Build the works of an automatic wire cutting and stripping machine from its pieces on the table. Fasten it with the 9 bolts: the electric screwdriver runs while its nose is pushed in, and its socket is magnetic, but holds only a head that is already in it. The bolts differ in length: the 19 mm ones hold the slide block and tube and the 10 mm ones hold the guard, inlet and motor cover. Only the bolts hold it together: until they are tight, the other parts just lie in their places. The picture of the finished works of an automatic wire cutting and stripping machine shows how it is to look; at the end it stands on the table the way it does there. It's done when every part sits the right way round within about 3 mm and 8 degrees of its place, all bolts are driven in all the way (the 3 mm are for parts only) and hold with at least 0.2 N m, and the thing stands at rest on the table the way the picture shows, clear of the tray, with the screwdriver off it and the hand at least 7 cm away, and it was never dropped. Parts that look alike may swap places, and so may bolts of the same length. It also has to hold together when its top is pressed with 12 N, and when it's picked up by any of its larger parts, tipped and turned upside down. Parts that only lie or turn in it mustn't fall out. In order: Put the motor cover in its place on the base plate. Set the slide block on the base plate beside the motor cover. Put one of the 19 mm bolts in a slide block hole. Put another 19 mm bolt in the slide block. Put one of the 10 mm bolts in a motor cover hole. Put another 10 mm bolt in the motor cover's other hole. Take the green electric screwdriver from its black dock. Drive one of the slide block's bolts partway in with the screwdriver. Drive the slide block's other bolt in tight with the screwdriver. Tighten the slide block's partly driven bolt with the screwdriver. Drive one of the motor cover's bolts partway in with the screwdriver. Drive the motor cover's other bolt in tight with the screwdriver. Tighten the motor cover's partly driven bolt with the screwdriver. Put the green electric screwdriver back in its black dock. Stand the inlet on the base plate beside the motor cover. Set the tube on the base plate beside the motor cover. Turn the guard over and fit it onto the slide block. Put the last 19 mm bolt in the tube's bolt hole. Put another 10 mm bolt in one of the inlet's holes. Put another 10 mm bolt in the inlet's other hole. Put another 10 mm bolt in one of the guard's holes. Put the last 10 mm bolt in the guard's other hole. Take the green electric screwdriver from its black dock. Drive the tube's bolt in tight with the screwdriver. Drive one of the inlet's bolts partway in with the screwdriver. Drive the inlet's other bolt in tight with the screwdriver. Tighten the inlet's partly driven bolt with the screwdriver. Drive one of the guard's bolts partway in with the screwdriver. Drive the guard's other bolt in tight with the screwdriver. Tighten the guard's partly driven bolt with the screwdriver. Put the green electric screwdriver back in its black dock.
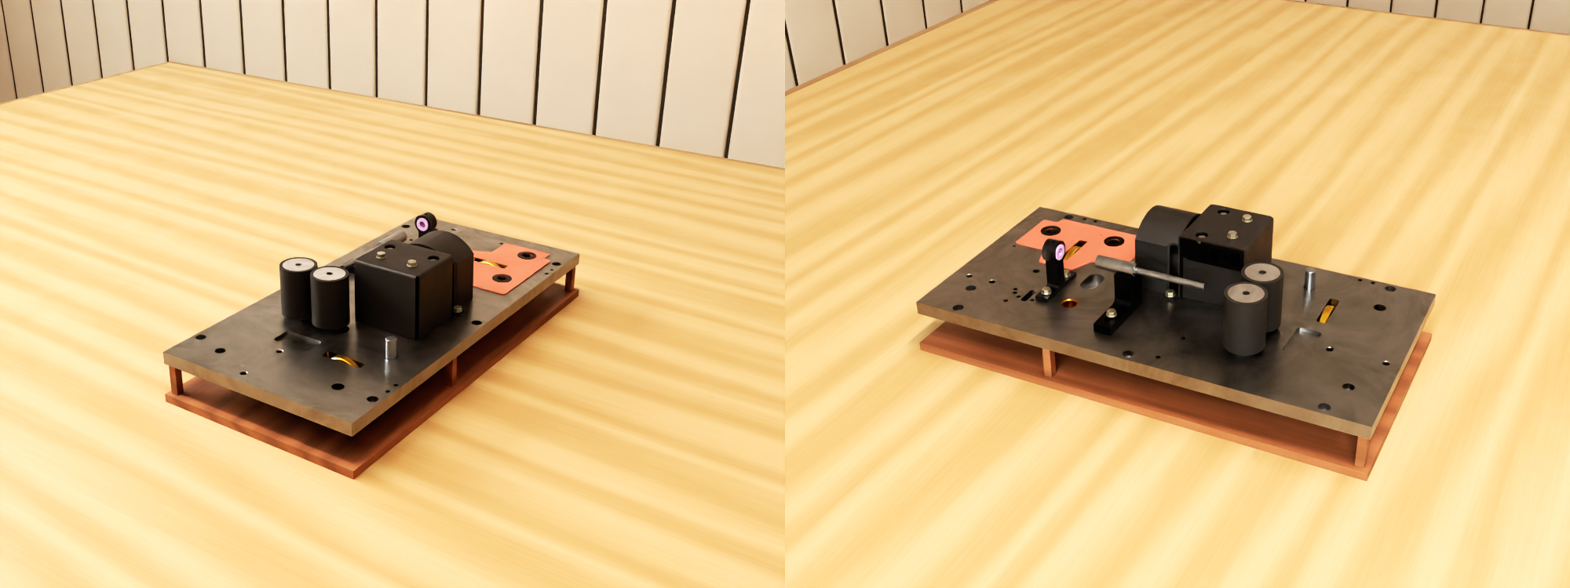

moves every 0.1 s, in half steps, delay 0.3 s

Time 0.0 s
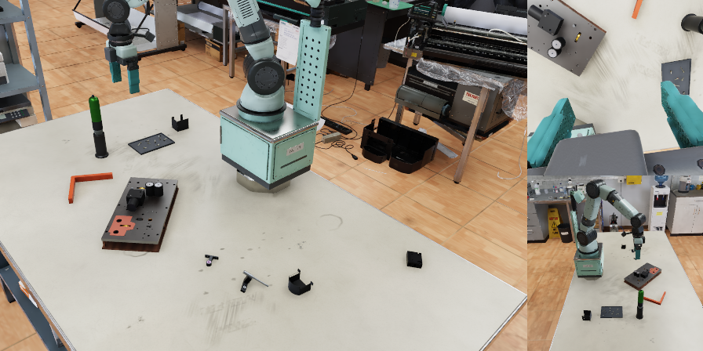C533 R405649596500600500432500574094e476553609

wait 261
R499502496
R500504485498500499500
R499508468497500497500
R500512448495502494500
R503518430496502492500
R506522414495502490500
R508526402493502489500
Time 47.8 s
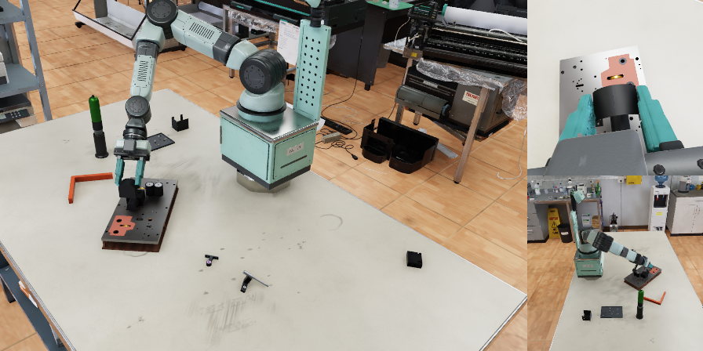C533 R413702542497565424400500503046e427612649

R500514500
R500508500
hold
hold
hold
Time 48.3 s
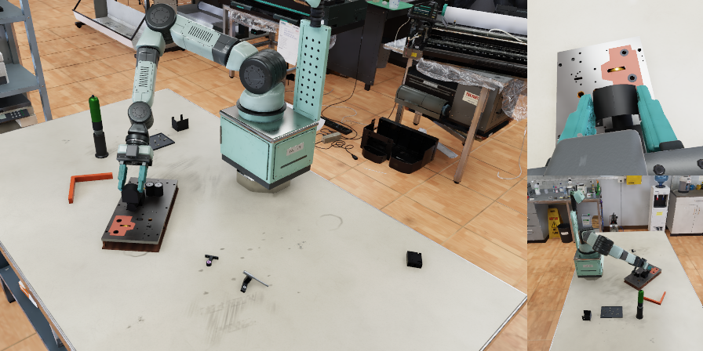C533 R415707543498565424400500503046e426616649

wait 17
R500502500
R500504500
R500508500
R500510500
R500510500
R500510500
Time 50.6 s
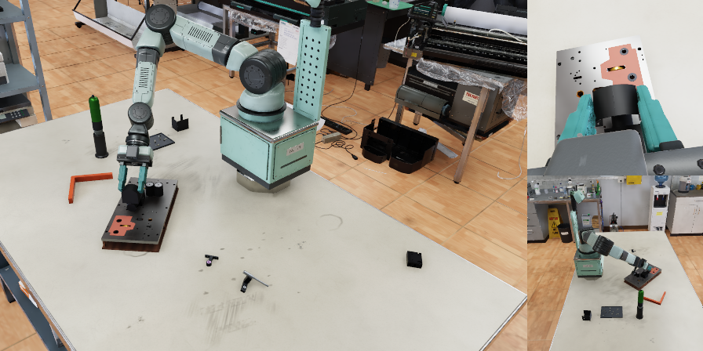C533 R415708543497565424400500503046e425617649

R500510500
R500510500
R500510500
R500510500
R500510500
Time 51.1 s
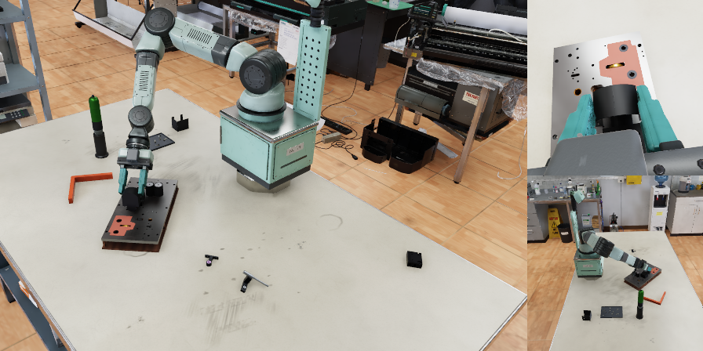C533 R415711543497565424400500503046e425619649

R500510500
R500510500
R500510500
R500510500
R500508500
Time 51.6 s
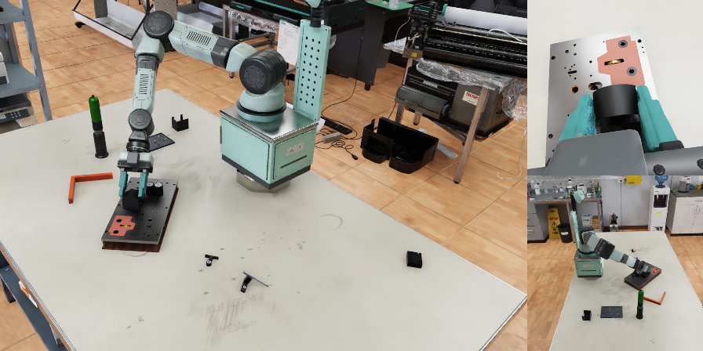C533 R415713543497565424400500503046e424621649

R500506500
R499504502
R500504500
R500504500
R500504500
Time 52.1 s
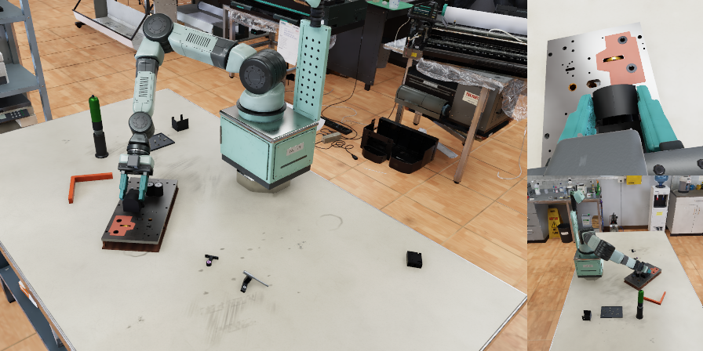C533 R415715543497565424400500503046e424624649

R500504500
R500504500
R500500500500500500500
hold
hold
hold
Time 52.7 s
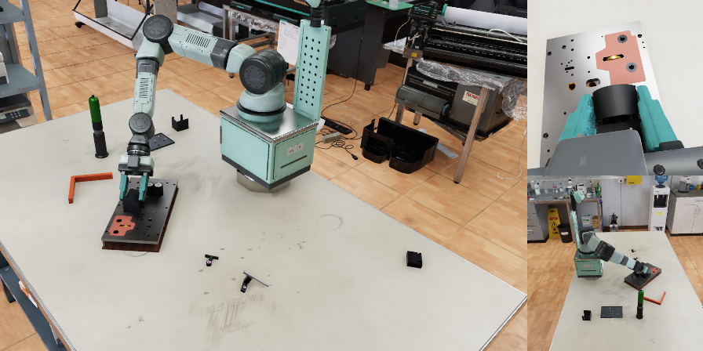C533 R415716543497564424400500503046e424625649

hold
hold
hold
hold
hold
hold
hold
hold
hold
hold
R500500500500500500514
R500500500500500500509
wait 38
R499498502
R500494506500500500505
R500484515
R502476521
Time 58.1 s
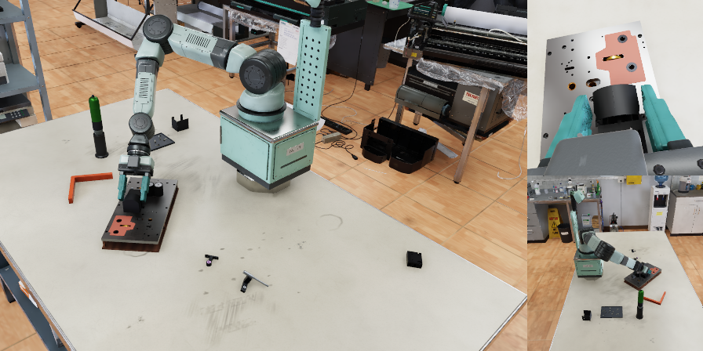C533 R415716543497565424400500503055e424625649

R507468519500498500500
R509462511503494499500
R518464491505490497500
R527470467507488498503
R538480439509484499500
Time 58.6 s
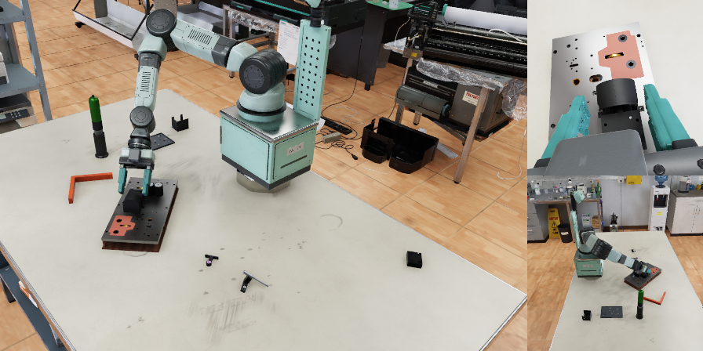C533 R415711547498565424400500503060e426620653

R545486422511480497500
R551490418511478497500
R557492417511478497503
R564492415513480500500
R564492422513480500500
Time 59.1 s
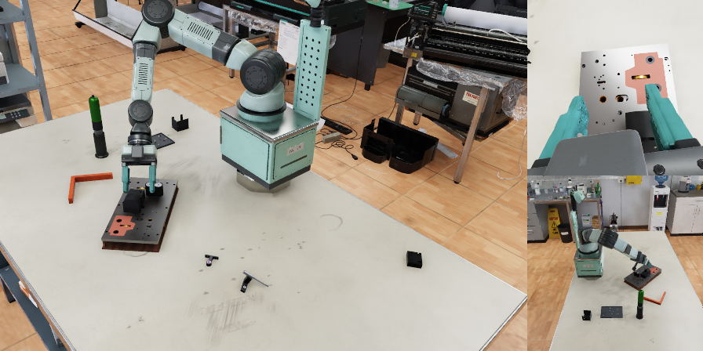C533 R423704536509570429401502490063e424607637

R570494425513480500500
R575494427512480502500
R575494434512480502500
R579494435510480501503
R582494438510480503500
